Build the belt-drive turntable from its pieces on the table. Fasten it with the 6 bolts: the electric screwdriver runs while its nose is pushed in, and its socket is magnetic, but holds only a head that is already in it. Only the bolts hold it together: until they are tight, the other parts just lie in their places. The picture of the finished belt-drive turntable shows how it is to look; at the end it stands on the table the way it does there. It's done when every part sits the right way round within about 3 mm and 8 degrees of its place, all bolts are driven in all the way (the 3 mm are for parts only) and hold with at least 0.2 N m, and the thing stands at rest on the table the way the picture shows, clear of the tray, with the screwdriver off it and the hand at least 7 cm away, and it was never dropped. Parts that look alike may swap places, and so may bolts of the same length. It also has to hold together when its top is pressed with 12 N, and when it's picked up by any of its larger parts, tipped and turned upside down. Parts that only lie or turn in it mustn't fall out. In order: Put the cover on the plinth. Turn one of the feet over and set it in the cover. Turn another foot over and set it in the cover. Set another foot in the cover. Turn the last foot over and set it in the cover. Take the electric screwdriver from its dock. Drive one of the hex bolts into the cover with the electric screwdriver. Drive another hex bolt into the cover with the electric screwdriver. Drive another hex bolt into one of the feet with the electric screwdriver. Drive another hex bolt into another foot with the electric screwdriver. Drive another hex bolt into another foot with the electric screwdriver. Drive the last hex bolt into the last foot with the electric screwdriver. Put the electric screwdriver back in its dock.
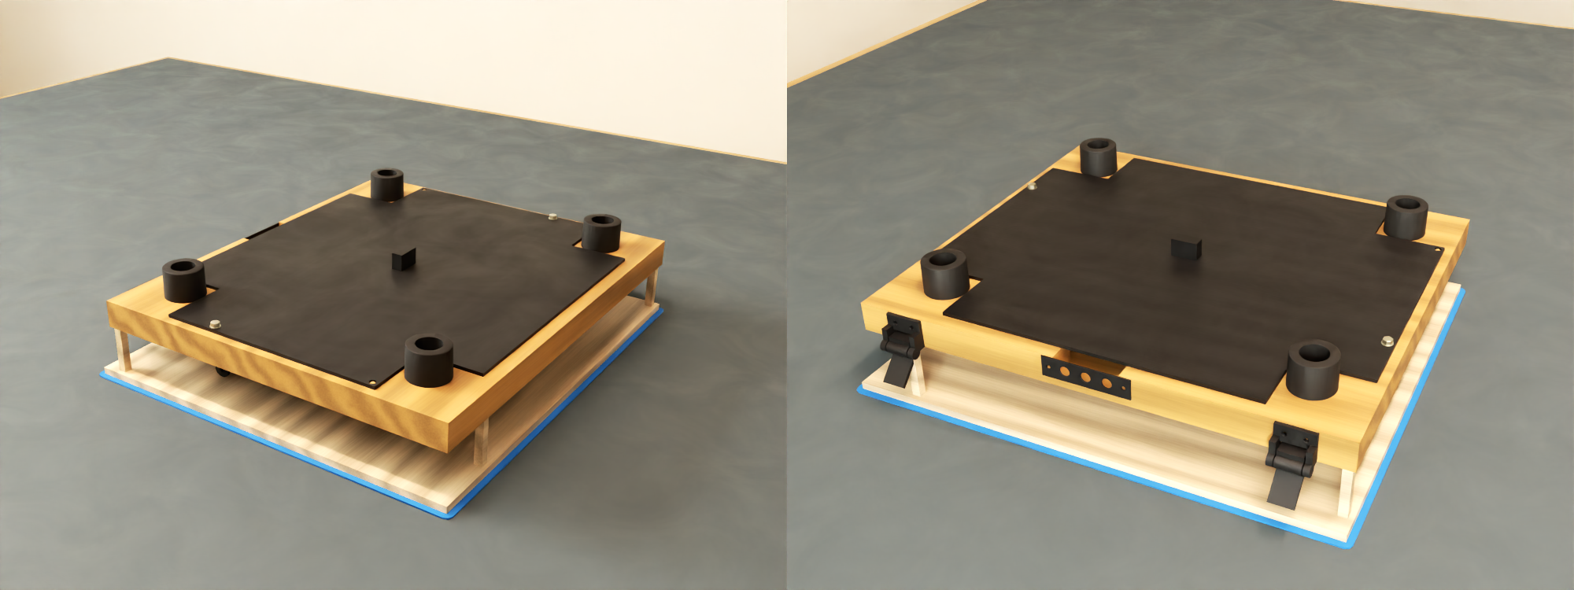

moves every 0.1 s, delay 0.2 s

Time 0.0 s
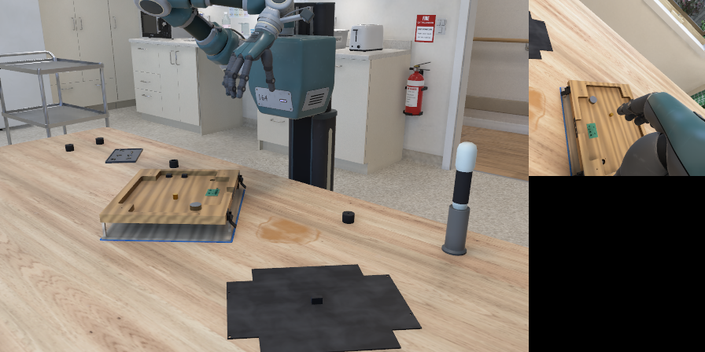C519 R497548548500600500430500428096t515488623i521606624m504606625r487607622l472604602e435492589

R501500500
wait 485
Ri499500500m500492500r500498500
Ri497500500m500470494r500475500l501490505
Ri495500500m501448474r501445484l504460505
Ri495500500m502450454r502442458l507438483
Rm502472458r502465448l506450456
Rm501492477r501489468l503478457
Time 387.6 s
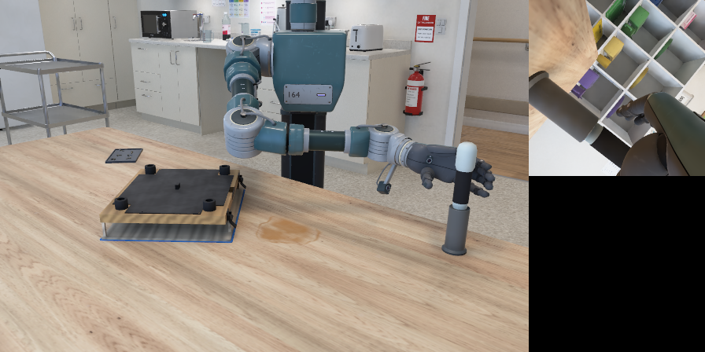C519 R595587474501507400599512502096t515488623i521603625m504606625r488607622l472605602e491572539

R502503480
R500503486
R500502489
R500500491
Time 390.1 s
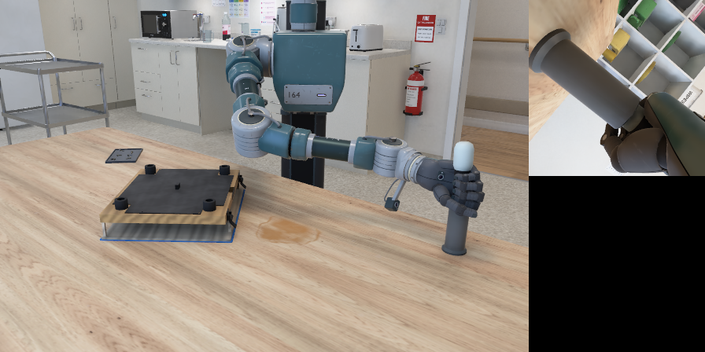C519 R595589460500506400599512501000t534563604i520538569m506537570r491533566l478533564e495571539

Ri501508490r499505490l500507487
Ri500508490m500505491r499506490l500508487
Ri500509489r500507490
Rm499506491l500508487
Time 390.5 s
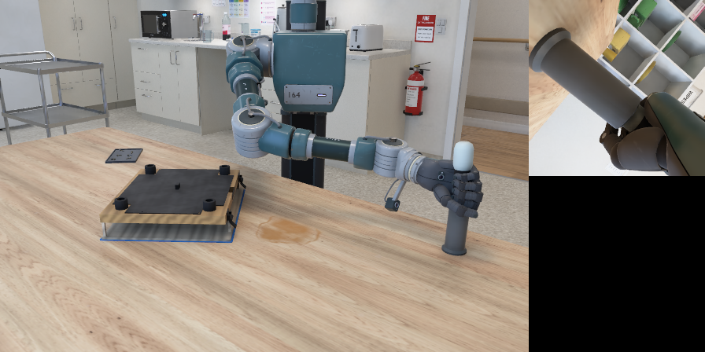C519 R595589460500506400599512501000t535563603i521538568m506536568r490533564l478533562e495571539

Rr499508490
Rm499507491r499509490l500508486
hold
Rl500507486
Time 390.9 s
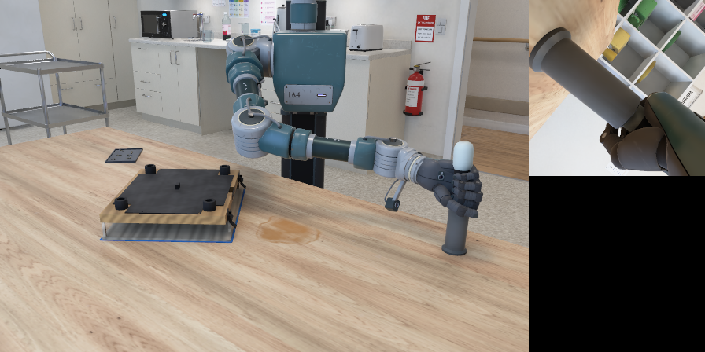C519 R595589460500506400599512501000t535563603i520538568m505536568r491533563l478532561e495571539

hold
hold
Rl501508486
hold
Rm500508492
Rl499510485
hold
hold
Rl500510485
hold
hold
Ri500509489
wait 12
Rl499509485
hold
hold
Rm500508493
hold
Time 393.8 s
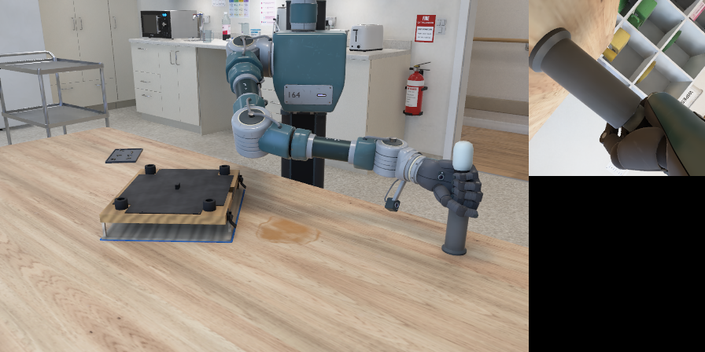C519 R595589460500506400599512501000t535563603i520537567m505536568r491533563l478531560e495571539

hold
Rl499509485
hold
Rm499508492
Rr500509490
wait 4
Rr499509490
hold
hold
hold
R502495504502500502500
R502491502503500503500
R502487501503499503500i500509489
R501486499
R500480498502500501500m500508493r499509491
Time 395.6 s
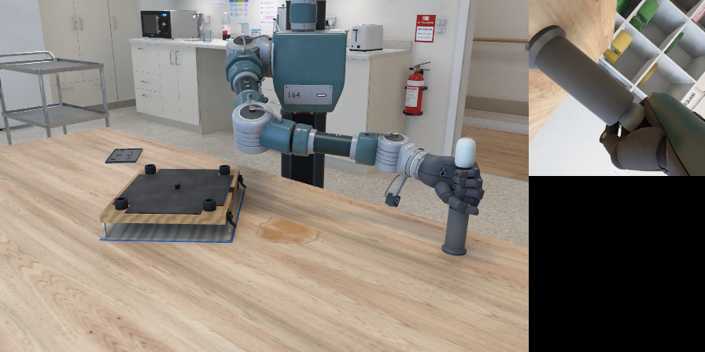C519 R596585460500509400599515502000t535563603i520537567m505536567r491532563l478531560e495567537

R500473499
R500467501
R499466503
R500467502i500509490e498473493
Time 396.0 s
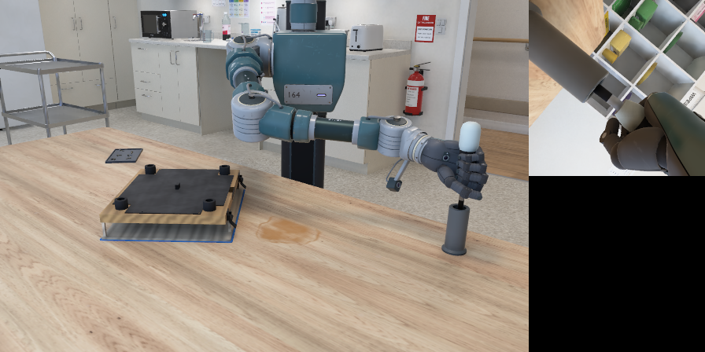C519 R596576460500510400599516502000t535563603i520537567m506536567r491532563l478531560e495559534

R501469501
R501474502
R501480502
R500489501
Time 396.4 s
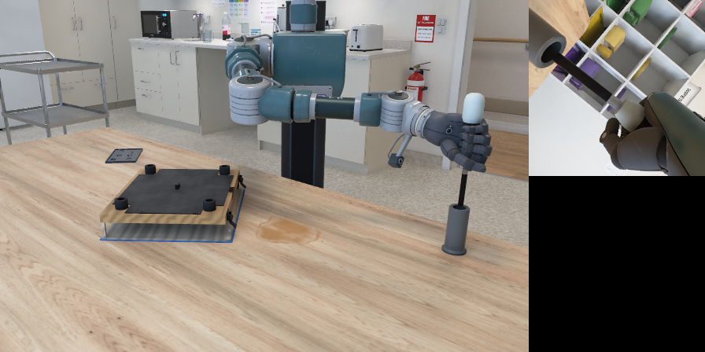C519 R596564460500510400599516502000t535563603i520537567m506536567r491532563l478531560e494549532

R500496501501500500500
hold
hold
hold
Rr499509492
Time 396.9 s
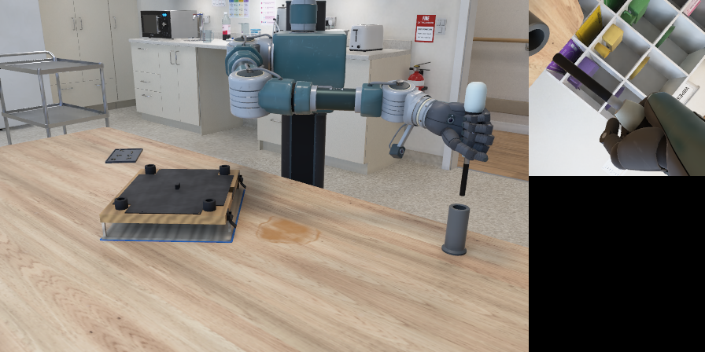C519 R596561460500510401599516502000t535563603i520537567m506536568r491533563l478531560e494547532

hold
hold
hold
Rl500509486
Rl499509486
hold
Ri500509491
hold
hold
hold
Rl500509486
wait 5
Rl499509486
hold
hold
hold
Ri501509491
hold
Rr499509491
hold
hold
hold
Rm499509494
hold
hold
Rm499508493
hold
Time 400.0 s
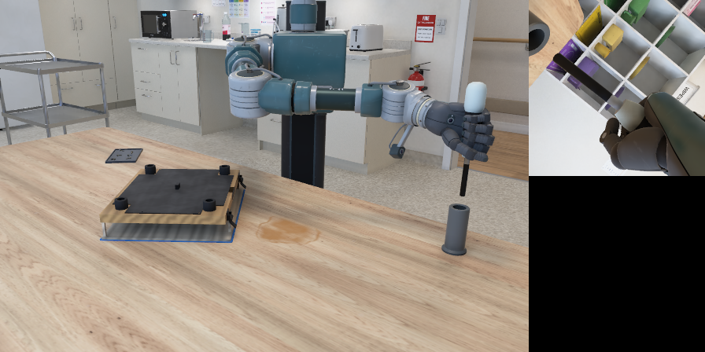C519 R596561460500510401599516502000t535563603i520537567m506536568r491533563l478531560e494547532

hold
Rm500508493
hold
hold
Ri500509490
hold
hold
hold
Rm500508492
hold
hold
Rr500509491
hold
hold
hold
Rr499509491
hold
Rm499508493
hold
hold
hold
hold
hold
Rr499509491
hold
hold
hold
hold
hold
hold
Ri500510491
hold
hold
hold
Rm500508493
hold
hold
Rl500509486
hold
hold
hold
Ri501509490m500508492
hold
hold
hold
Rl499509486
hold
hold
Rr498509491
Rm499508493
hold
hold
Rr499509491
hold
hold
hold
Rr500509491
hold
hold
hold
Ri500509491
hold
hold
hold
hold
hold
hold
Rl499509487
Rr499509491
hold
hold
hold
hold
hold
Rm500508492l500509486
Ri500509490
hold
hold
hold
hold
Rm500508493
Rl499509486
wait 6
Rr498509490
Ri501509490
hold
Rm499508493
Rr499509491
